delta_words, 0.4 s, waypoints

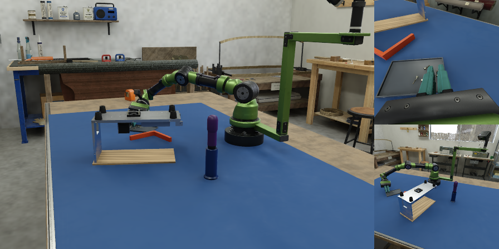R -268 448 1610, -29 48 -83, -96 -12 26, 11. Camera 473, 0 27 96, 100 -1 0

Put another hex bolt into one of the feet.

R down 2 tipaway 0 close 5
